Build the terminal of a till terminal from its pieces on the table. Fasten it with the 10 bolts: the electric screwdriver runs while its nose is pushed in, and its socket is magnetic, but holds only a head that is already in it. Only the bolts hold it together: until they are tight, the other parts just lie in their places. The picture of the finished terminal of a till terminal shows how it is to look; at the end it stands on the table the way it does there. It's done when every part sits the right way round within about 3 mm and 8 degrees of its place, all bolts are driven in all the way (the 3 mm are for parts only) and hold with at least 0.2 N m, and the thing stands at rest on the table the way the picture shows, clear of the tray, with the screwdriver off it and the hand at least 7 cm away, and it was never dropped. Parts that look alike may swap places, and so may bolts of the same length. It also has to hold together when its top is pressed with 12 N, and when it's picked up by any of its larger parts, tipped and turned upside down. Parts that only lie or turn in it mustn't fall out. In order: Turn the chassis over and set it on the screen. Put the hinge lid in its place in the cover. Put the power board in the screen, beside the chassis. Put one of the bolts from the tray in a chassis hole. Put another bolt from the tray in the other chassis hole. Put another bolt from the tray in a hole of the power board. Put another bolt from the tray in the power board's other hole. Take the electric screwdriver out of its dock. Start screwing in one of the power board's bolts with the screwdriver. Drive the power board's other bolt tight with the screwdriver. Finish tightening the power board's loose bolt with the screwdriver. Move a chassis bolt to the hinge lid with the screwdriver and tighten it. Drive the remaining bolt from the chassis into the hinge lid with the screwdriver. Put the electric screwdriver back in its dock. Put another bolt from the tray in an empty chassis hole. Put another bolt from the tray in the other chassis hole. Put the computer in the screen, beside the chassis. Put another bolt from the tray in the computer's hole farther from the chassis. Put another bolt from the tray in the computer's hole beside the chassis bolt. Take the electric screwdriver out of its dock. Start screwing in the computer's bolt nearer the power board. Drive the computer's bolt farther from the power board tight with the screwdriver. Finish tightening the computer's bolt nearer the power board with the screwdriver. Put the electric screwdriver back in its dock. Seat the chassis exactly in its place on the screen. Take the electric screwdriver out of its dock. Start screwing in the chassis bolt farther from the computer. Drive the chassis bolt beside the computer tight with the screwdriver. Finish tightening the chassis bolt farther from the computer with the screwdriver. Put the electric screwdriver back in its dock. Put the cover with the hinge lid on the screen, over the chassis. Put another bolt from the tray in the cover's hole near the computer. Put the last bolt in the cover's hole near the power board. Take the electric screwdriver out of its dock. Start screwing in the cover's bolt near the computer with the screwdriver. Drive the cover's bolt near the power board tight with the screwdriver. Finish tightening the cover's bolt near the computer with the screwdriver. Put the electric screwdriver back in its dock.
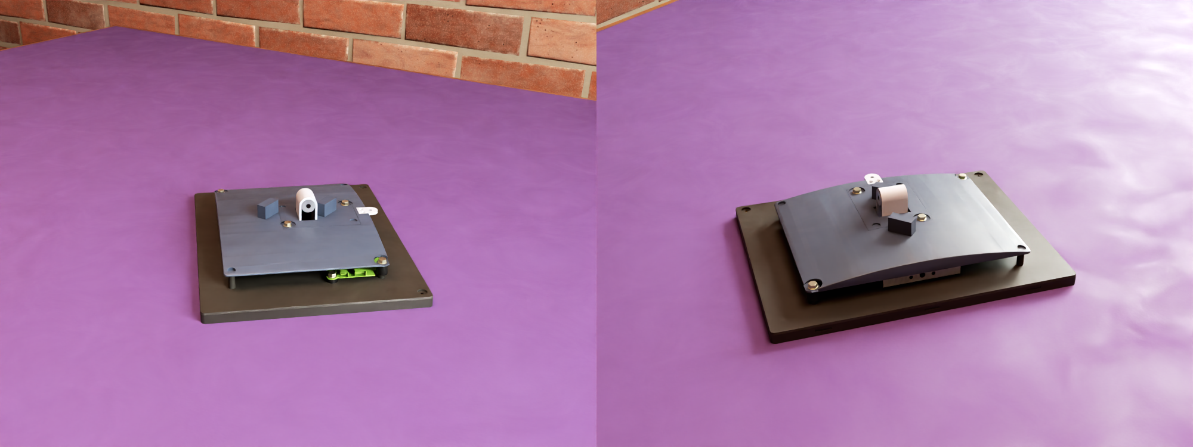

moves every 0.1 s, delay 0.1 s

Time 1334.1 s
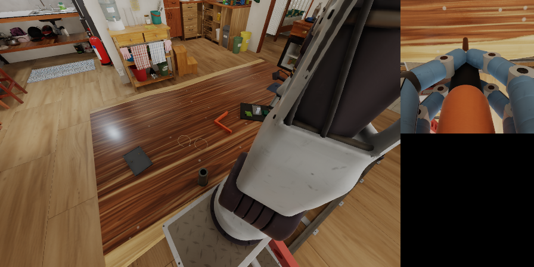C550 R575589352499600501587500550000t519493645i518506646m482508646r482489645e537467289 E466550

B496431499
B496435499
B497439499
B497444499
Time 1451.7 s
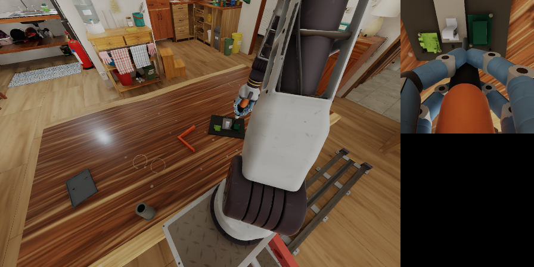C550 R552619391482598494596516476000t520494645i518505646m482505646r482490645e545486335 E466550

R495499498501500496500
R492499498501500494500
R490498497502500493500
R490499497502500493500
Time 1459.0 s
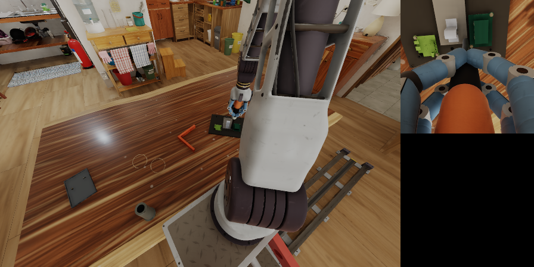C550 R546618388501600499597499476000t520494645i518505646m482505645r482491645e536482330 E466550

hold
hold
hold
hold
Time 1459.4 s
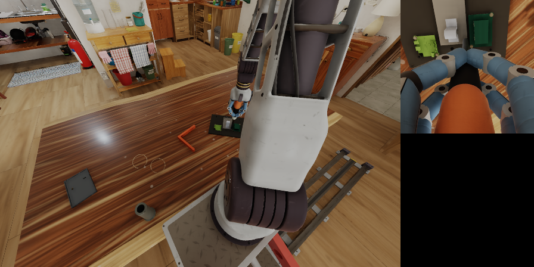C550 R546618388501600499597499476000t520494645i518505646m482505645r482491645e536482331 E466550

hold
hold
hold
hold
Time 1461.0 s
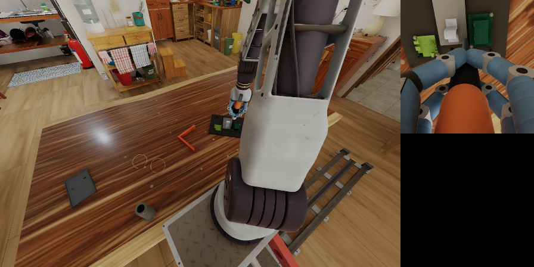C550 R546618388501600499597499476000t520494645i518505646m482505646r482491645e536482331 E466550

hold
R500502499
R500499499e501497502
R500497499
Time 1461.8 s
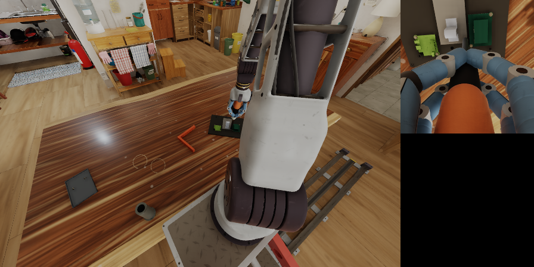C550 R545619389501600500597499476000t520494645i518505646m482505645r482491646e536482331 E466550

hold
hold
hold
R500501500
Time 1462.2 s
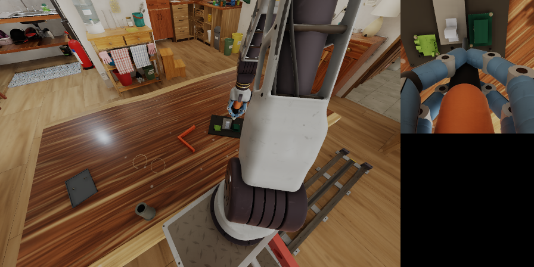C550 R545619389501600500597499476000t520494645i518505646m482505645r482491646e536482331 E466550

R501501500500500501500
R503501500500500502500
R506502500499500505500
R509502501499500507500
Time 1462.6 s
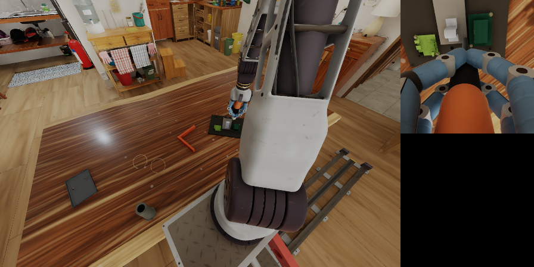C550 R546619389499600499597501476000t520494645i518505646m482505645r482491646e538483331 E466550

R511502501500500510500
R513503501500500511500
R515504501500501512500
R516505502500500513500
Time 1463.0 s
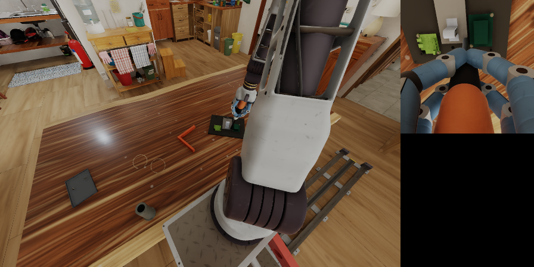C550 R550619389487599499596512477000t520494645i518505646m482505645r482491646e543484332 E466550

R516505501500500513500
R515506501500500512500
R513506501500500511500
R511506501500500510500
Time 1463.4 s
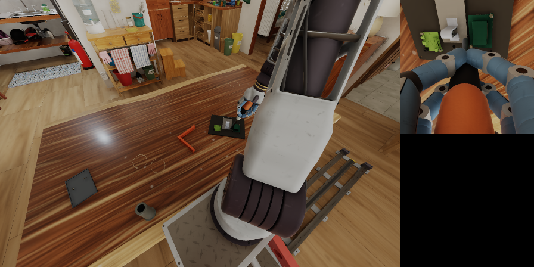C550 R556621389470595498593529476000t520494645i518505646m482505645r482491646e552488335 E466550

R509505500500501507500
R506504500501501505500
R504501500
R504496500
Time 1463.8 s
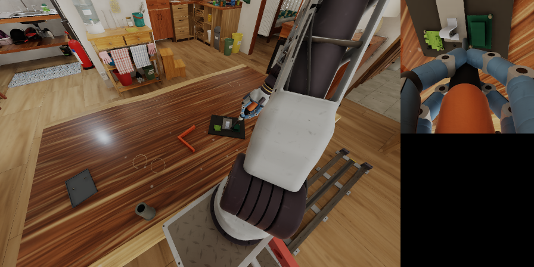C550 R559622389458591498588540476000t520494645i518505646m482505645r482491646e559492337 E466550

R503493500500500500500
R504492500
R503494500
hold
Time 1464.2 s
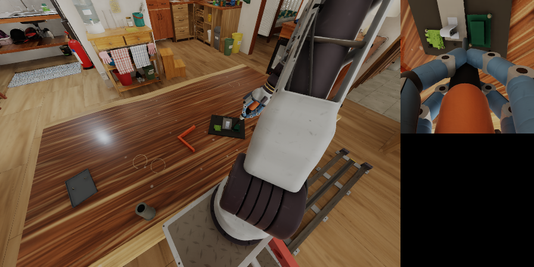C550 R561620389458591498588540476000t520494645i518505646m482505645r482491646e559491336 E466550

hold
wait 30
R500497500
R500492501
R499486504500500499500
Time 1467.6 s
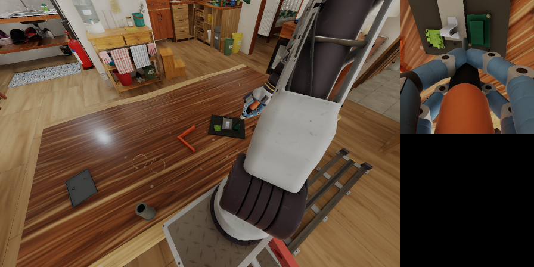C550 R561619389458591498588540476000t520494645i518505646m482505645r482491646e559490335 E466550

R494482509499499498500
R487481515499497495500
R479484522498493490500
R471488524499490484500
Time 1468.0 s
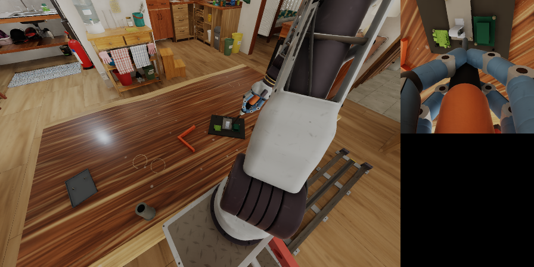C550 R558612394463593496591535478000t520494645i518505646m482505645r482491646e552488335 E466550

R465491523501487479500
R463492519504487478500
R467496517506489482500
R474501514506492488500
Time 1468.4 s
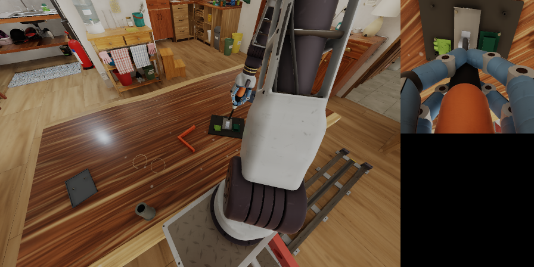C550 R544609403492600494600508496000t520494645i518505646m482504645r482491646e536485335 E466550

R483507514504495494500
R489510513502498497500
R495511508
R497509502
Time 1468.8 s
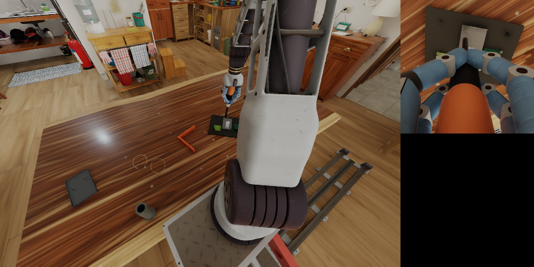C550 R538612408502600499600498502000t520494645i518505646m482504645r482491646e532488339 E466550

R499505500
hold
hold
hold
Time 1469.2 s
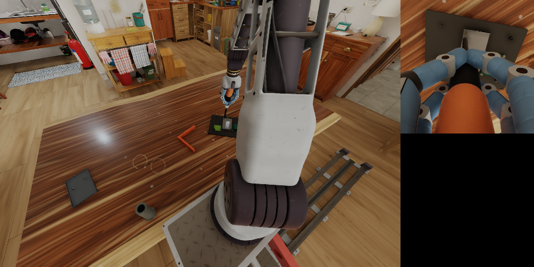C550 R538614409501600499600499502000t520494645i518505646m482504645r482491646e532488340 E466550

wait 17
R500499501
R500499503
R501499505
R500500506
R500500505
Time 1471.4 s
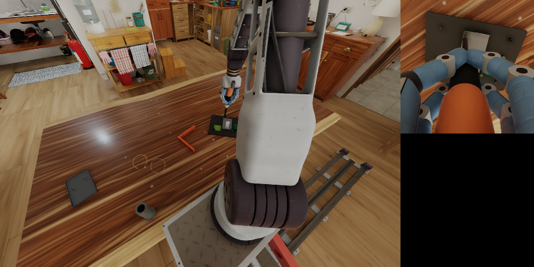C550 R538614410501600499600499502000t520494645i518505646m482504645r482491646e532489341 E466550

hold
hold
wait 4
R499501500
R499503501
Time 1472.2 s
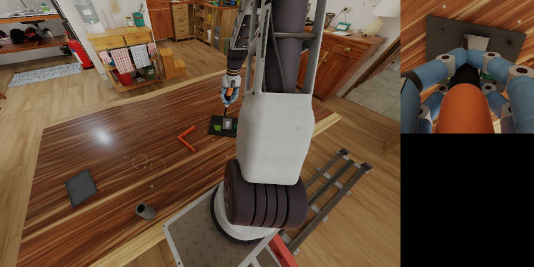C550 R538615411501600499600499502000t520494645i518505646m482504645r482491646e532489341 E466550

R500505501
R501504500e500505500
R501502499
hold
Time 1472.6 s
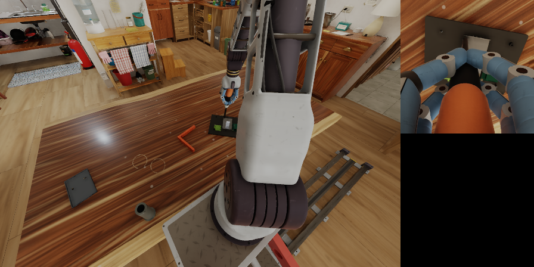C550 R538615410501600499600499502000t520494645i518505646m482504645r482491646e532489341 E466550

hold
hold
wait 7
R499500500
R499504501
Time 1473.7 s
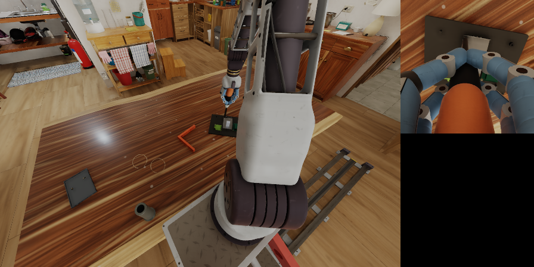C550 R538615410501600499600499502000t520494645i518505646m482504645r482491646e532489341 E466550

R499509501e499510502
R500512501e498513500
R500511499
R501509498
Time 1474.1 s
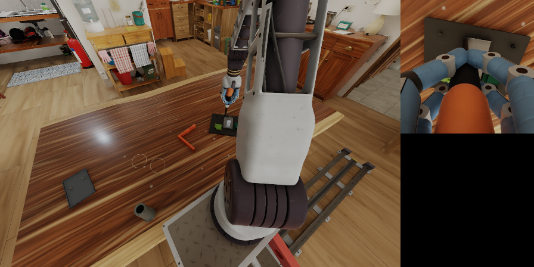C550 R539613410502600499600498502000t520494645i518505645m482504645r482491645e532488340 E466550

hold
hold
hold
hold
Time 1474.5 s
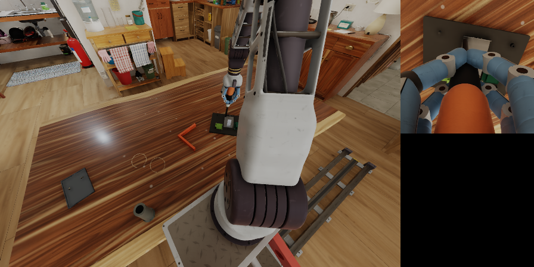C550 R539614409502600499600499502000t520494645i518505645m482504645r482491645e533488340 E466550

hold
hold
hold
R500506499
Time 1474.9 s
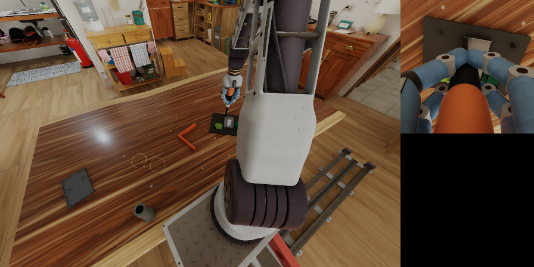C550 R539614410501600499600499502000t520494645i518505645m482504645r482491645e533488340 E466550

hold
hold
hold
hold
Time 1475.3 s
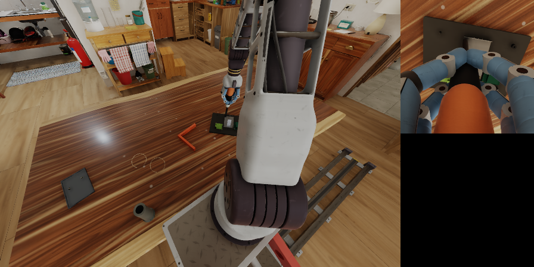C550 R539614409501600499600499502000t520494645i518505645m482504645r482491645e533488340 E466550

hold
hold
hold
hold
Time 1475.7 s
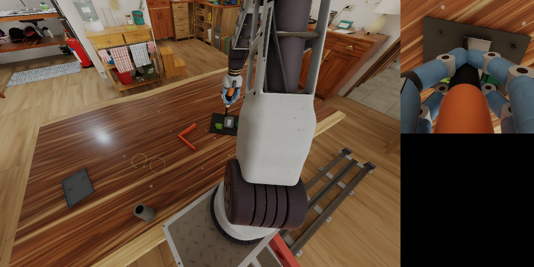C550 R539614409501600499600499502000t520494645i518505645m482505645r482491645e533488340 E466550

hold
hold
hold
hold
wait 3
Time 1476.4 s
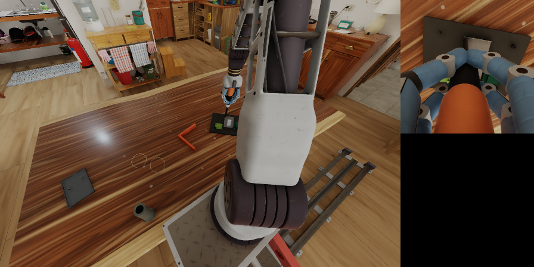C550 R539614409501600499600499502000t520494645i518505645m482505645r482491645e533488340 E466550

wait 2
R500503499
R500500499
R500499500
R500500500
hold
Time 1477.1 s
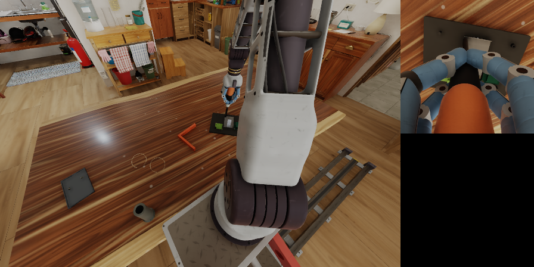C550 R539613409501600499600499502000t520494645i518505646m482505645r482491645e533488339 E466550

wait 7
R501502499501500501500
R503502498502500502500
R504502496503500504500
R506502493505500505500
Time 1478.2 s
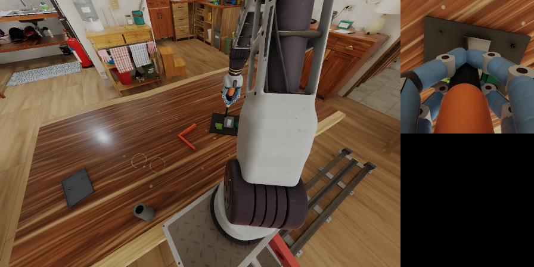C550 R539613409500600501600500502000t520494645i518505646m482504645r482491645e534487338 E466550

R508502491506500507500
R510503490507500508500
R511504489508500509500
R511505488509500510500
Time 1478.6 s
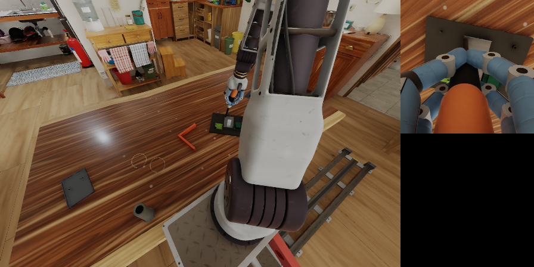C550 R542613406491599509600508503000t520494645i518505646m482504645r482491645e537485335 E466550

R512505489509500510500
R512506489508500509500
R510506490507500508500
R509506492506500507500
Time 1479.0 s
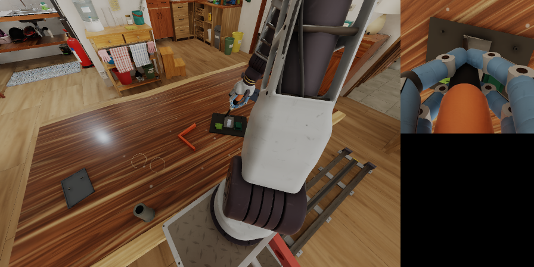C550 R547615402477595522597522505000t520494645i518505646m482504645r482491646e545483330 E466550

R507506494505500506500
R505505496503500504500
R504501497
R502497498
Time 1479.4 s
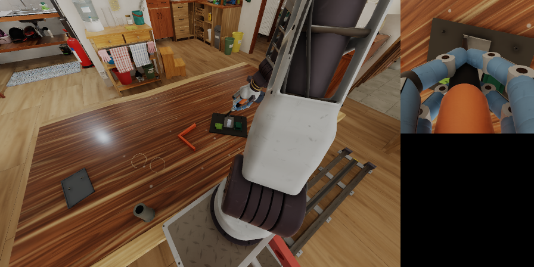C550 R549616399470591529595529507000t520494645i518505645m482504645r482491646e548483329 E466550

R502495497
R502493497500500500500
R502494498
hold
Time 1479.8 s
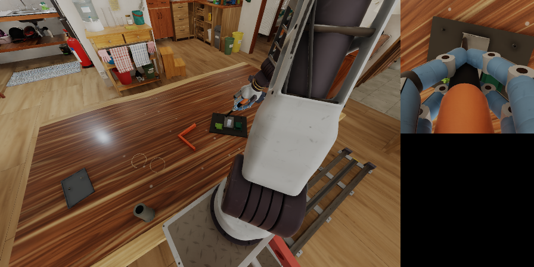C550 R550614398470591529595529507000t520494645i518505646m482504645r482491646e548482327 E466550

hold
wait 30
R500498500
R500494499
R499491499
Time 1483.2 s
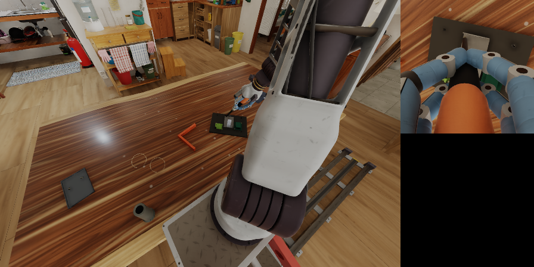C550 R550614398470591528595529506000t520494645i518505646m482504645r482491646e548482327 E466550

R500492499
R500495502498498499500
R499494507496495498500
R497494511493492497500
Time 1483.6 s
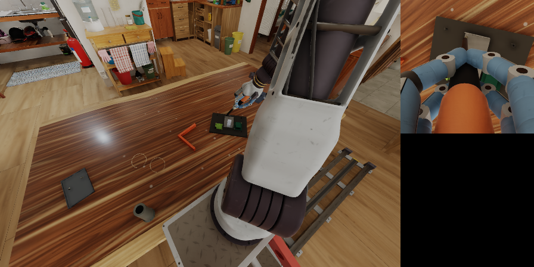C550 R550611399471592525596528509000t520494645i518505646m482504645r482491646e547481326 E466550

R493492515490489493500
R488491517488487488500
R482489517488488484500
R479490514490490482500
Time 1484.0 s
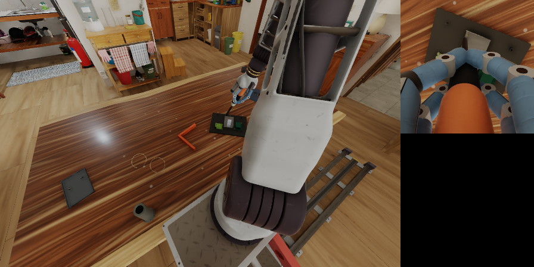C550 R546607405483598506596516521000t520494645i518505646m482504645r482491646e541484332 E466550

R480493509494493484500
R485496504498496487500
R491499501499498493500
R495502500
